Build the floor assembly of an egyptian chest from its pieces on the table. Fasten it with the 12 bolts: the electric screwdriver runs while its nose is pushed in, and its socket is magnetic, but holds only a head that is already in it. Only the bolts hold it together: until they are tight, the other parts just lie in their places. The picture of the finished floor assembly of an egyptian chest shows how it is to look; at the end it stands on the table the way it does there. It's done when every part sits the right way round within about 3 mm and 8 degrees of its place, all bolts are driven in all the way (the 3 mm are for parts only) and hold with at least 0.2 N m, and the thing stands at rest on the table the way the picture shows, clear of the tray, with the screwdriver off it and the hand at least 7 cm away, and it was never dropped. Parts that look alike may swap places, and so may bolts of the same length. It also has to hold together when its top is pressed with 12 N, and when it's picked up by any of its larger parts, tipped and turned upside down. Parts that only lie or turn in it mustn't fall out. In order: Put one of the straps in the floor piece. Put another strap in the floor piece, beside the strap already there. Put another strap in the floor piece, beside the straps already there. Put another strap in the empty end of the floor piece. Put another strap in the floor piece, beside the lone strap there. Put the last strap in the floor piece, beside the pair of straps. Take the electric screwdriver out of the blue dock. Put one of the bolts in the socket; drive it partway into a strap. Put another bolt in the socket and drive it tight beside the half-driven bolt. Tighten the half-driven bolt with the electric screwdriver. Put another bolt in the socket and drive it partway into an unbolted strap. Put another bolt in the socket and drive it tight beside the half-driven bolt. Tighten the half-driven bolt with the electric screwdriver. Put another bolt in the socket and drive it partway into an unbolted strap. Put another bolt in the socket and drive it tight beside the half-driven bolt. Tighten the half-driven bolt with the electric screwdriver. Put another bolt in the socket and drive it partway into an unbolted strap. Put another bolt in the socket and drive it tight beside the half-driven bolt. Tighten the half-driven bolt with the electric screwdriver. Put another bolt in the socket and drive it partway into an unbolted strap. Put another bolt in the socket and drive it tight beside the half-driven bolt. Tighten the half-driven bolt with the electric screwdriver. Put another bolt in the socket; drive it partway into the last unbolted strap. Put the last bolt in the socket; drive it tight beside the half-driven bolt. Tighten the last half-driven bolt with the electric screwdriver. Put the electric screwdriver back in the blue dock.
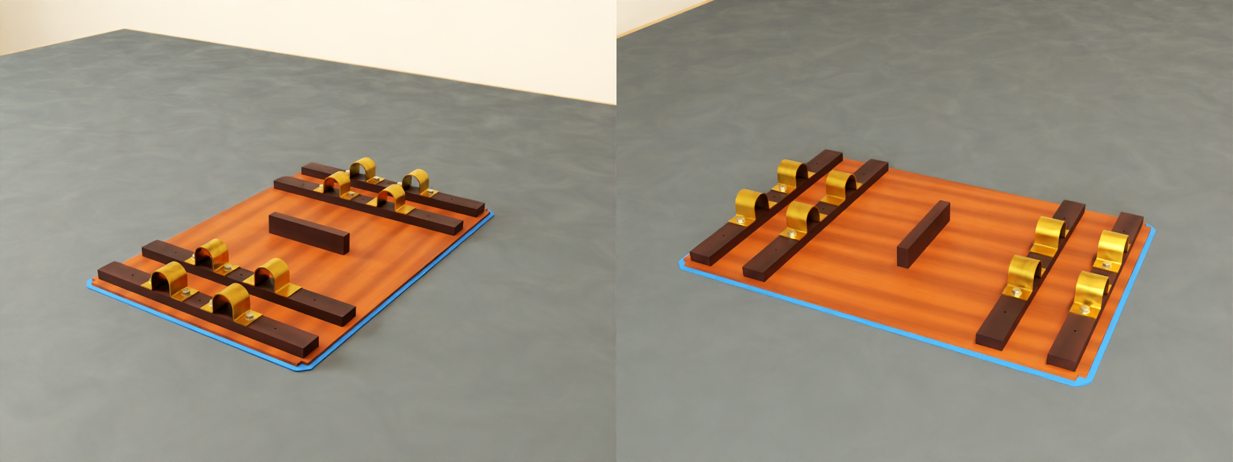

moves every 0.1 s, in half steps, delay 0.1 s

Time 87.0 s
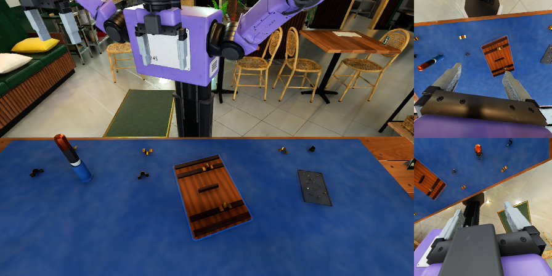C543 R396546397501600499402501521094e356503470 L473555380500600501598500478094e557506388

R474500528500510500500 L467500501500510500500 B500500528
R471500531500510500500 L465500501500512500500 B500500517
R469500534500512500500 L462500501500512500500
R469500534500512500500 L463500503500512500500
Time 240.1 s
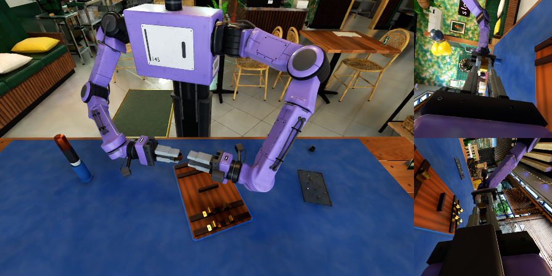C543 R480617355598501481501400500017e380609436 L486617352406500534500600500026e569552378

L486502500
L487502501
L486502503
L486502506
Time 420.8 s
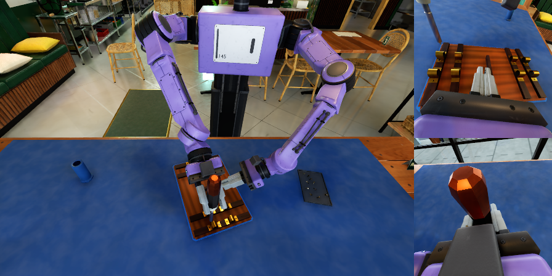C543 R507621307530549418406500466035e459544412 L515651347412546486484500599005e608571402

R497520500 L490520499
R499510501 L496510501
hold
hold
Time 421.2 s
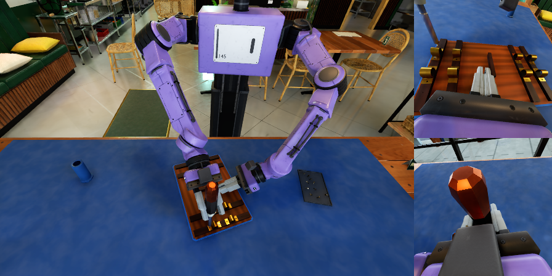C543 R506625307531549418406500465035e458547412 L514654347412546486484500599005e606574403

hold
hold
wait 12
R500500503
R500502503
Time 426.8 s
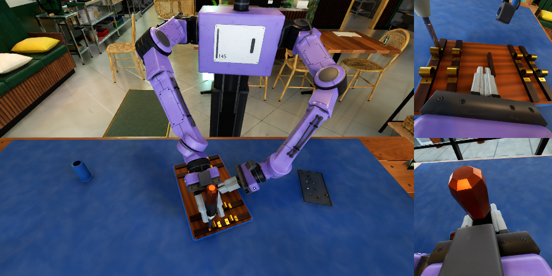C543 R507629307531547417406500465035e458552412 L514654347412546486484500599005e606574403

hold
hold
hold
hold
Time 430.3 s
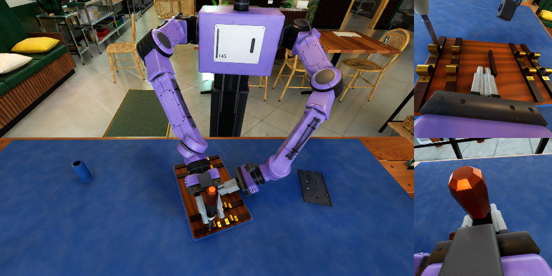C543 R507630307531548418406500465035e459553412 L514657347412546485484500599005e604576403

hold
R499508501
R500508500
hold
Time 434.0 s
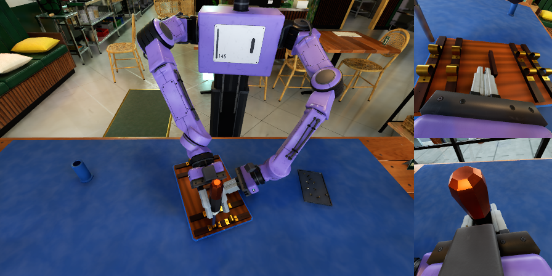C543 R510624308531548418406500465035e460546412 L514657346412546486484500599005e604576403

R525504509
R513504507
hold
hold
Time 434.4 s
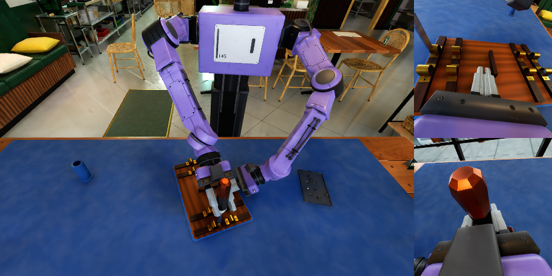C543 R514625309530548418406500465035e464545411 L514657346412546486484500599005e604576403

hold
hold
hold
R500498500
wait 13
R501502501
R500506503
R500510503
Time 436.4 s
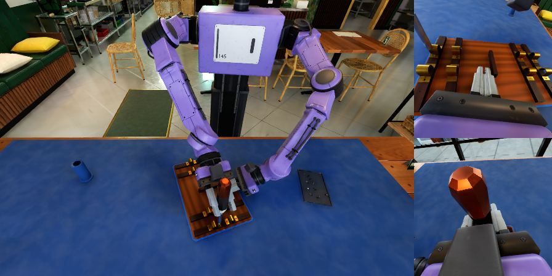C543 R514625309530548418406500465035e464545411 L514657346412546486484500599005e604576403

R500510503
R500510500
R500508500
R500508500
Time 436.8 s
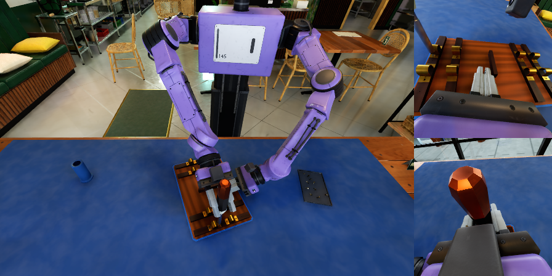C543 R514627309530548418406500465035e465547411 L514657346412546486484500599005e604576403

R501506501
R501506501
R500504500
R497504500
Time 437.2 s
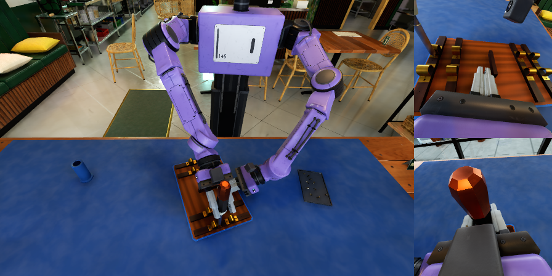C543 R514628310530548418406500465035e465548411 L514657346412546486484500599005e604576403

R497504500
hold
hold
hold
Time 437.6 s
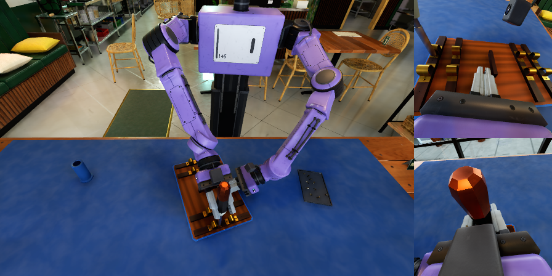C543 R514629310531548418406500465035e464549411 L514657346412546485484500599005e604576403

R500502500
hold
hold
R499502499500500500500
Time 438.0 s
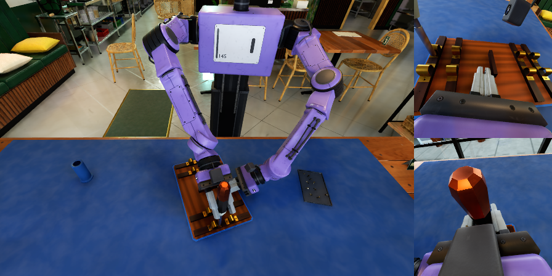C543 R514629310531548418406500465035e464549411 L514657346412546485484500599005e604576403

L500502500
hold
hold
R501500499
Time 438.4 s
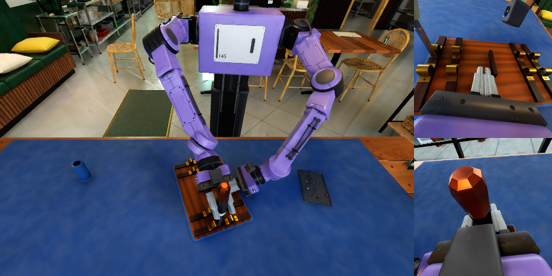C543 R514629309531548418406500465035e464549411 L514657346412546486484500599005e604576403

R501502499
R501506499 L500504500
R500508500
R499510499 L500506497
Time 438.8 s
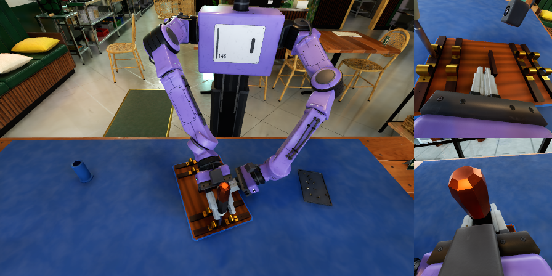C543 R514629309531548418406500465035e465549411 L514657347412546485484500599005e604576403

R499512499 L500508497
hold
hold
R500510497 L500510500
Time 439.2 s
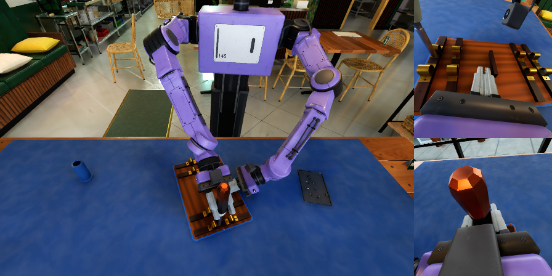C543 R514630310531548418406500465035e464550411 L514657346412545485484501599005e604576403

hold
hold
hold
hold
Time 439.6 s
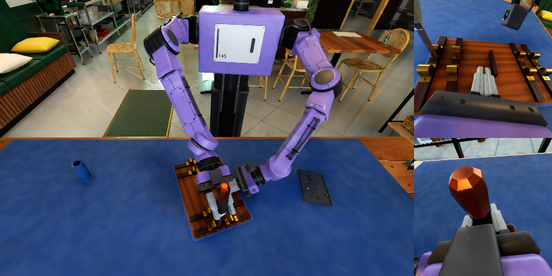C543 R514630310531548418406500465035e465550411 L514657346412545485484501599005e604577403

hold
R500510497
hold
R501510499
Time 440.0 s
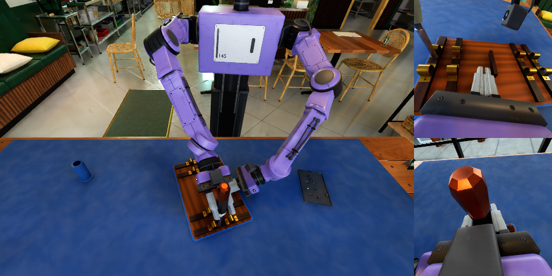C543 R514630310531548418406500465035e465551411 L514657346412545485484501599005e604577403

hold
hold
hold
R500510497
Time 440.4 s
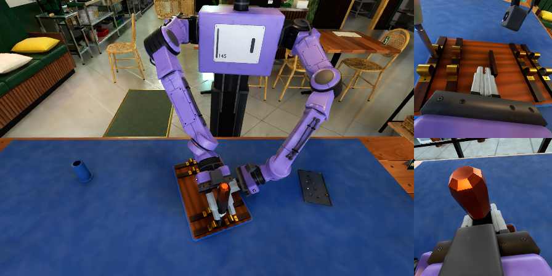C543 R514630310530548418406500465035e465551411 L514657346412545485484501599005e604577403

hold
hold
hold
hold
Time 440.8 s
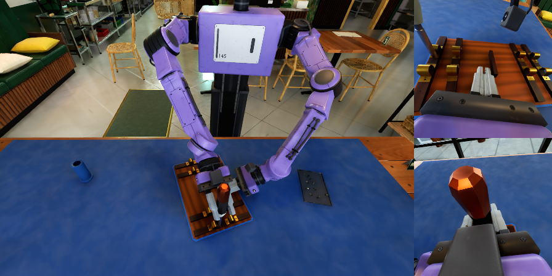C543 R514631309531548418406500465035e465551411 L514657346412545485484501599005e604577403

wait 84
R500506500
R500502500
R500494500
R499488499
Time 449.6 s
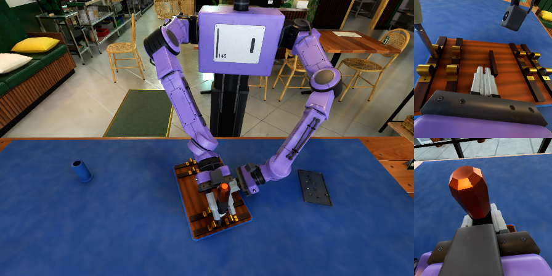C543 R514630309530548417406500465035e465550411 L514657346412545485484501599005e604577403

R499478499
R499462499 L500512503
R500446500
R501436499
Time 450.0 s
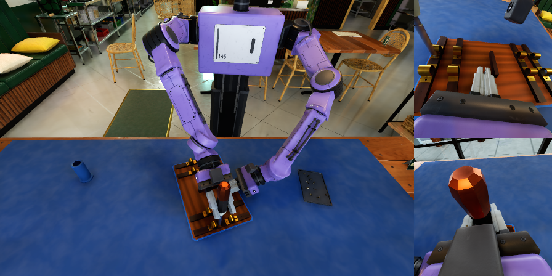C543 R514626309531548418406500465035e464545411 L514657346412545485484501599005e604577403

R503430503 L504504504
R503426511500502500500 L510492504
R510432530500504500500 L520476506
R519442554500506500500 L528456506500498497500
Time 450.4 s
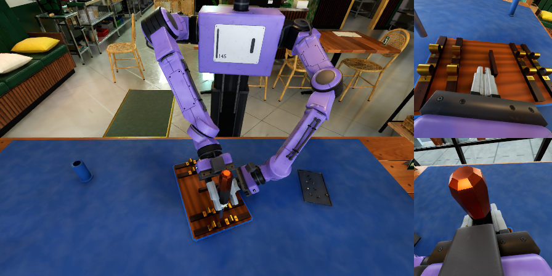C543 R515615310530548418406500466035e465533414 L515657347412546486484500599005e606575403

R522458560e514436523 L528452506501498499500
R514476543501504501500 L518468504501498499500e518462496
L507486501e497472494
R508498523 L513492499503496497505
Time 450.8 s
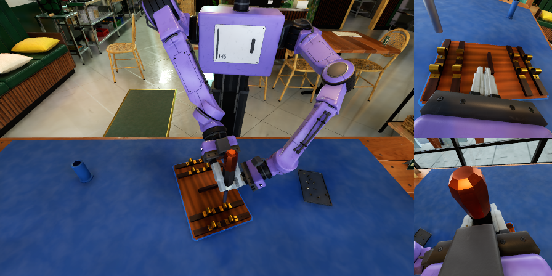C543 R518608319528548417405500468035e467525417 L519650347413546485482500598005e611568402

R519498557500506500500 L531484500507488493500
R532490595500508500500e525448526 L558476502513478490500
R541484619500512500500 L579478501518466487500
R544484625501512501500 L591488501523456486500
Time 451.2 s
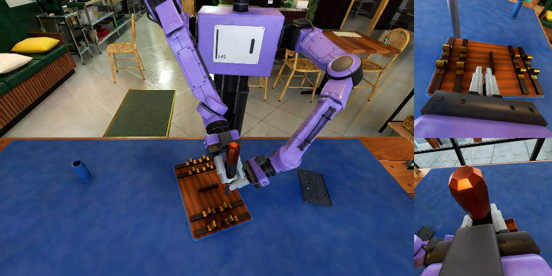C543 R520607328525549416404500471035e471517421 L525647347416551480474496597009e617560403

R543486623501512501500 L595498499523448486500
R537490618501512501500e551452537 L596504501523444486500
R536490613500510500500 L598504502520442489500
R532492598500510500500 L600502502520442492500
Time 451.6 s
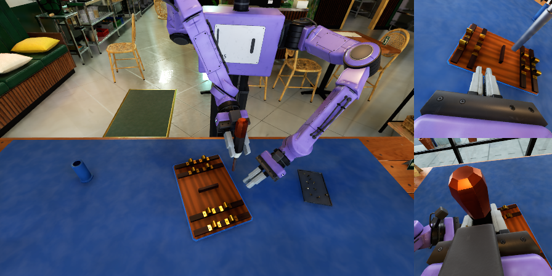C543 R527605349519549415402500478035e479508427 L541647347429561464446487583009e631557409

R525494577 L602502504523444495500
R518496550 L602502504528446495500
R508498526500502500500 L598504505535448496500
R503500509 L593506506544450496500e517450511
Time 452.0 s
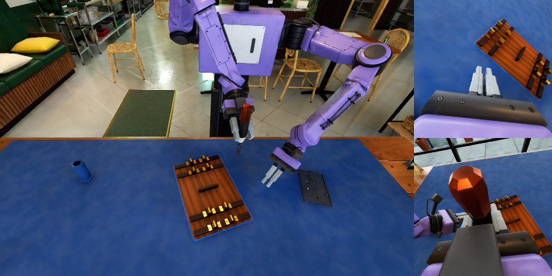C543 R531604362516549414402500481035e484505431 L559647348446569452422479558009e643558417

Re504500501 L590508509552452493500
L590506512559454492500
L590508515565454489500
L589502519568454486500
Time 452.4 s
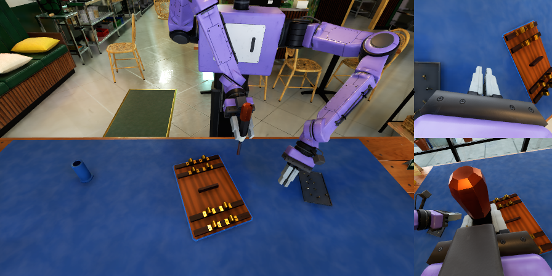C543 R531604362516549414402500482035e484505431 L574649350461584462408469525009e643549417

L586500522568454484500
L586498522567452479500
L588496521564450477500
R499498501 L582500518558452474500
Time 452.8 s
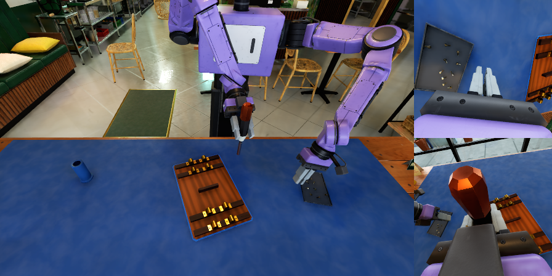C543 R532604362516549414402500482035e484505431 L589649355476597490404475487009e641546416

L576506515551456472500
L559518509538466476500
L538530505524478482500
L518536502
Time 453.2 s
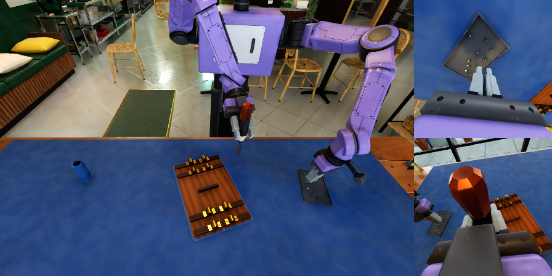C543 R531604362516549414402500482035e484505431 L601650358489598514409496460009e635548411

L507534501
L503522500
hold
L500504500
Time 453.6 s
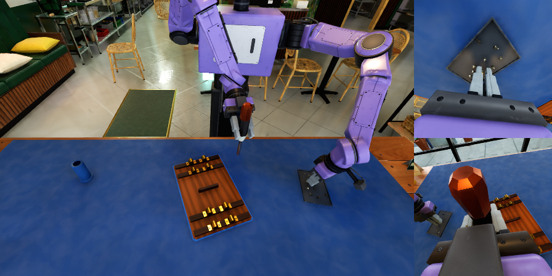C543 R531604362516549414402500482035e484505431 L603655358492598517410500457009e633550410

hold
hold
hold
hold
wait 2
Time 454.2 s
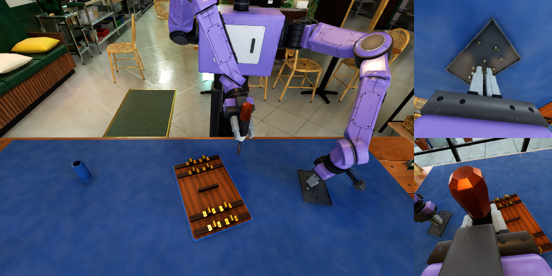C543 R531604362516549414402500482035e484505431 L603656358492598516410500457009e633551410

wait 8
L503500497
L506502494500502500500
L506506494
L504508496
L503510497
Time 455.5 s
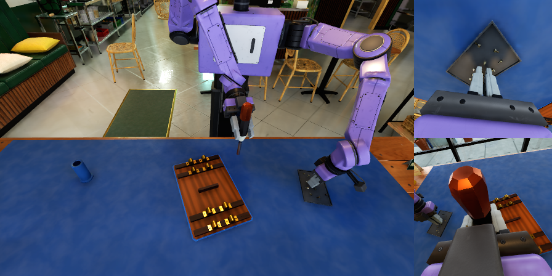C543 R531604362516549414402500482035e484505431 L604656357492598517409500458009e632552409

L500508500
L500508500
L499506501
L500506500
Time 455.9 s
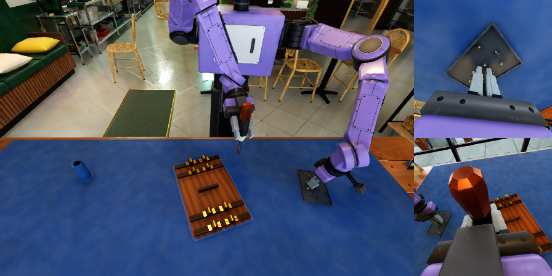C543 R531604362516549414402500482035e484505431 L604658357492598517409500458009e632553409

hold
hold
L499498501500500500497
hold
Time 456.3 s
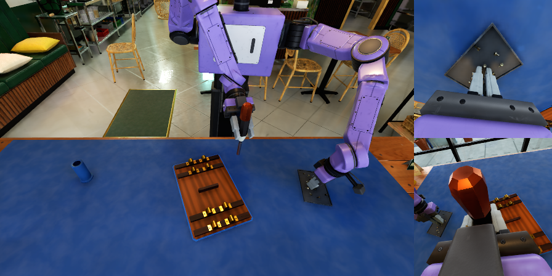C543 R531604362516549414402500482035e484505431 L604658357492598517409500458003e632553409

L500498503500500500505
L501500501
hold
L501500499
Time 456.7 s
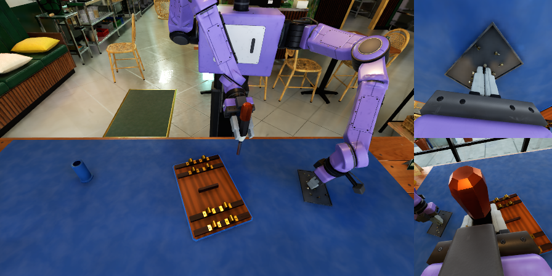C543 R531604362516549414402500482035e484505431 L604658357492598517409500458005e632553409

L501500496
L501500493
L501500493
L501500493
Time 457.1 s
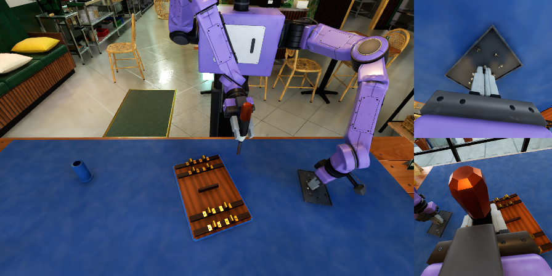C543 R531604362516549414402500482035e484505431 L604659356492598517409500458005e631553409

hold
L501500496
L503500494
hold
